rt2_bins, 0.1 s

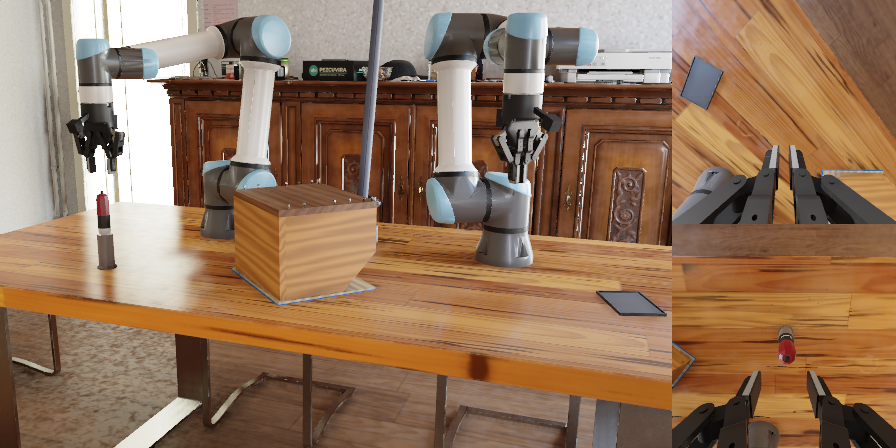R 497 -512 265, 0 0 -100, 1 -100 0, 50. L 482 480 301, 0 0 -100, 75 -67 0, 10. Camera 1868 602 491, -92 -33 -22, -34 94 0

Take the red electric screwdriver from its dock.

0 127 128 123 128 128 124 114 128 128 128 128 128 128 224
